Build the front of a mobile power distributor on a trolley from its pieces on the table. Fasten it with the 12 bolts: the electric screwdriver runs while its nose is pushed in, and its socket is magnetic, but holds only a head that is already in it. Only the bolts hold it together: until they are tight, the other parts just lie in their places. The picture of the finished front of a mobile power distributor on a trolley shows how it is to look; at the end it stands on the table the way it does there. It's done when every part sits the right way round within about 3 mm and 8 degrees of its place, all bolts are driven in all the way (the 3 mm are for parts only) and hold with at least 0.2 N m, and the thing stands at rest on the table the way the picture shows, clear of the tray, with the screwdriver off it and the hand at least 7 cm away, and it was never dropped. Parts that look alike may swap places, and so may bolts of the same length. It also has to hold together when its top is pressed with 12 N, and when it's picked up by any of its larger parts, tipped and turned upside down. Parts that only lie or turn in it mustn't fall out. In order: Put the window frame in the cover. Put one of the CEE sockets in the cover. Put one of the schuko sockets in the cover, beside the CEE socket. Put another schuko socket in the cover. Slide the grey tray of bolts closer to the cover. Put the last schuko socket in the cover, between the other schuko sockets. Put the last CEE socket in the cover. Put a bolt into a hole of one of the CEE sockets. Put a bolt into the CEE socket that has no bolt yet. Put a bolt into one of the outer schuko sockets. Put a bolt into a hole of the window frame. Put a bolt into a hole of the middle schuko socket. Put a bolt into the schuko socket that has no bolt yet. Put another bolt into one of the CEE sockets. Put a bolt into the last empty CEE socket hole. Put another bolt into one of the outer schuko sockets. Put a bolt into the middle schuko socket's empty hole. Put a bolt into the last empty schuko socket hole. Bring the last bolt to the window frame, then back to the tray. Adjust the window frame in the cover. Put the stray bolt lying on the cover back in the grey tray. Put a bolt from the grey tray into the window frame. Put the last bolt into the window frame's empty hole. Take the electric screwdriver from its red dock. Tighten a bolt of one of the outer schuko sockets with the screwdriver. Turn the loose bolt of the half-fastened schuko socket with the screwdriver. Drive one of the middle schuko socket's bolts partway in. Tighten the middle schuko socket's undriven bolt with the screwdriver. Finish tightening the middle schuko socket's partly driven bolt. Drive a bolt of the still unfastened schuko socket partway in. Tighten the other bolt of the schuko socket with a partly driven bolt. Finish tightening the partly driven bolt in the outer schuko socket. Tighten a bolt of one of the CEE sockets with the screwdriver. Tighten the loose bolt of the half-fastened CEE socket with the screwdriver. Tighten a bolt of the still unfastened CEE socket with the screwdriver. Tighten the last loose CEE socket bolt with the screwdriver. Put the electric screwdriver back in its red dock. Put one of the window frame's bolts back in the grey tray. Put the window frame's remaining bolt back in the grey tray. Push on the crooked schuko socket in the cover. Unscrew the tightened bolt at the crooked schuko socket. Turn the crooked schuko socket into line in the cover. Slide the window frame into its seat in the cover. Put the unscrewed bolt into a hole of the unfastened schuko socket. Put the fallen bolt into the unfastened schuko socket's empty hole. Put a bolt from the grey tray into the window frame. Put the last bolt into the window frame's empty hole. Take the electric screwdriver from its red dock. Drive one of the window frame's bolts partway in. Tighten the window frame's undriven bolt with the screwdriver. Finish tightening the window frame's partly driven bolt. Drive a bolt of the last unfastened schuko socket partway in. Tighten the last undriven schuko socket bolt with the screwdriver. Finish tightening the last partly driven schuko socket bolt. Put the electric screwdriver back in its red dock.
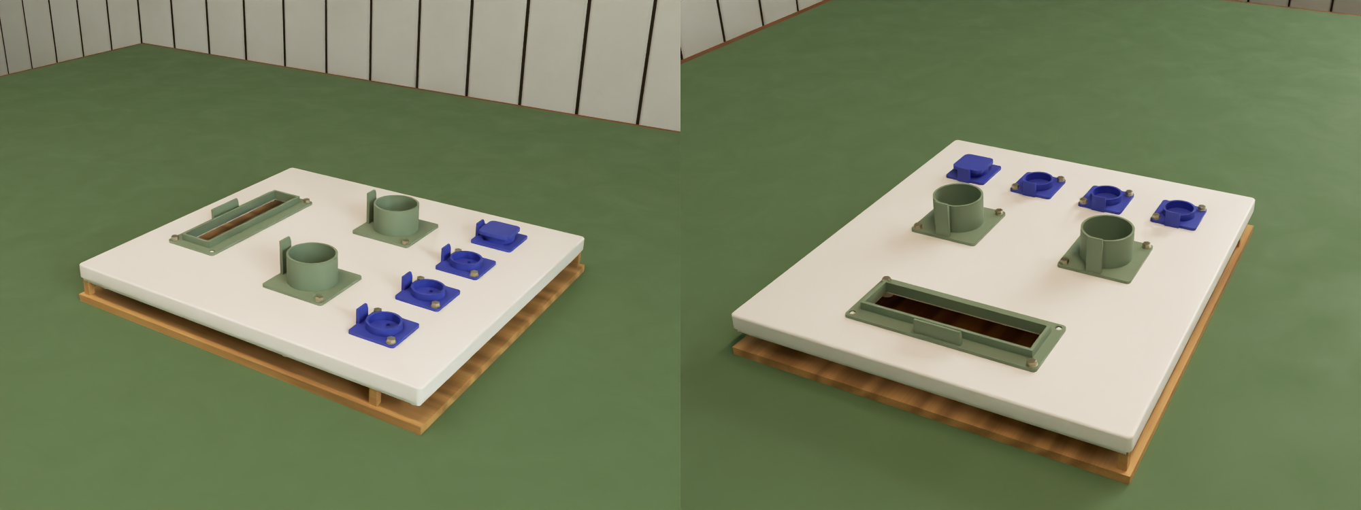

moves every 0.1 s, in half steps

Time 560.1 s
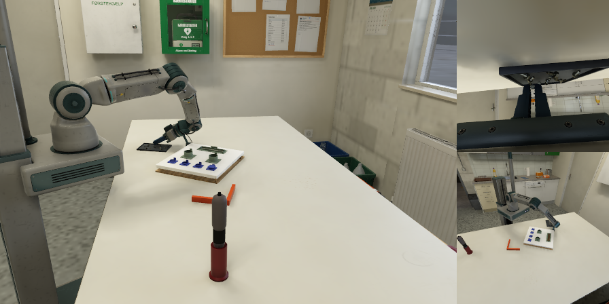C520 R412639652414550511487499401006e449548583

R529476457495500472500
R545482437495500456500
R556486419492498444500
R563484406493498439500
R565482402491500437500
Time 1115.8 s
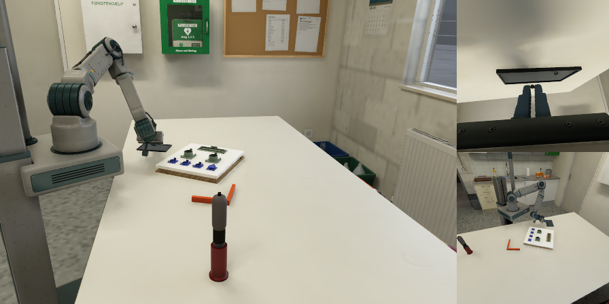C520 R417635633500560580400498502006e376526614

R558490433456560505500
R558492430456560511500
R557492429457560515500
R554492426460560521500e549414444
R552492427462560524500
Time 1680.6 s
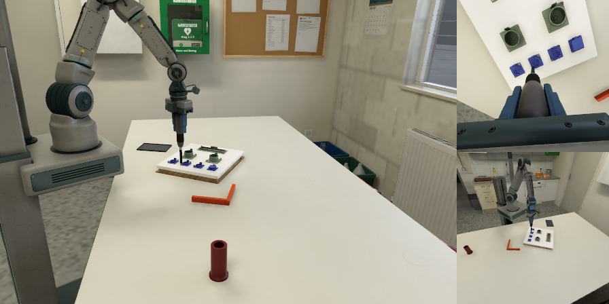C520 R456601574500600499576499435034e398476564

R500498500500442500500e506498489
R500498500500442500500
R500498500500444500500
R500498500500444500500
R501498499500442500500
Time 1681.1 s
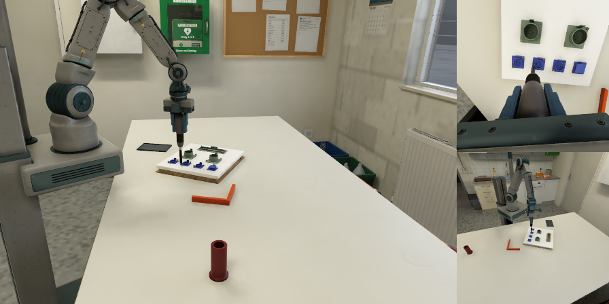C520 R456601574500600499599500486034e400475560

R500500500500442500500
R501500499500454500500
R500500497501476499500
R500500497
R500500497
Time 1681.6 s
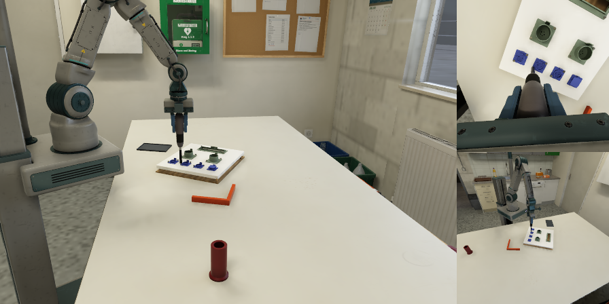C520 R456601574501600500599499513034e402475557

hold
hold
hold
hold
hold
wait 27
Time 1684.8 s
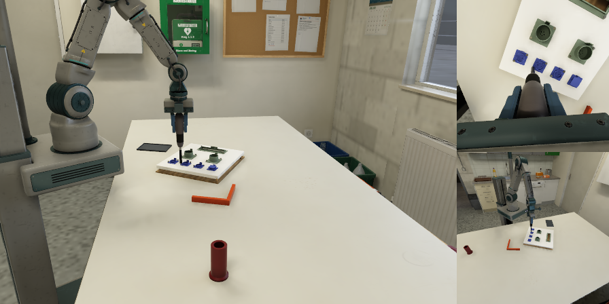C520 R456601574500600500599500513034e402475557

hold
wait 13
R501500499
R502500496
R503500494
hold
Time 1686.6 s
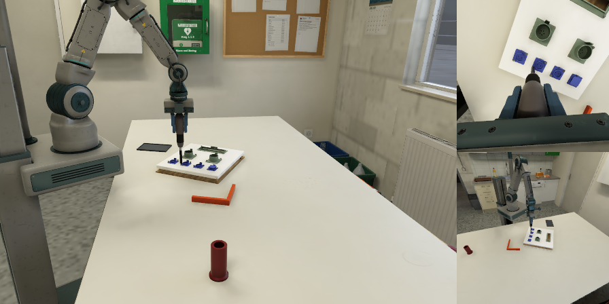C520 R456601573500600501599499513034e402474557

hold
R501498499
hold
hold
hold
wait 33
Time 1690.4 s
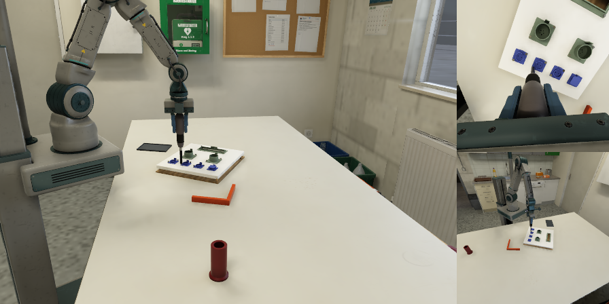C520 R456601573500600500599500513034e402475557

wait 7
R499498499
hold
R500500500
R501502499497498500500
R501506499
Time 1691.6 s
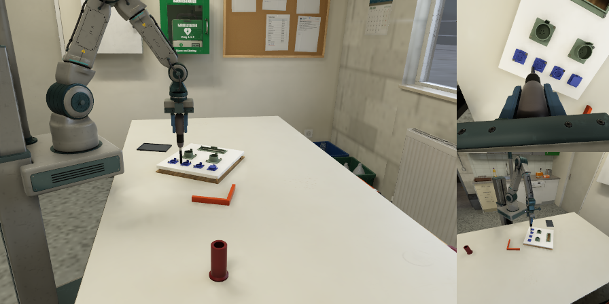C520 R456601573500600500599500513034e402475557

R500508497
hold
R499508499
hold
hold
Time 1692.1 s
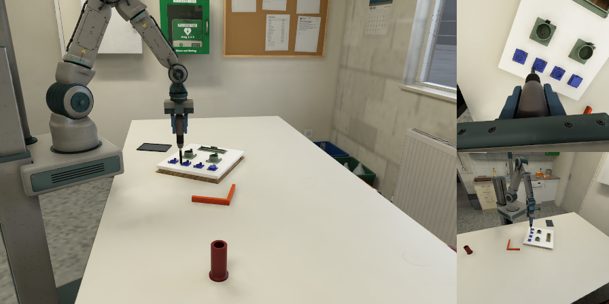C520 R456602574500600500599500514034e402475558

hold
hold
R500504500
R500504503
hold
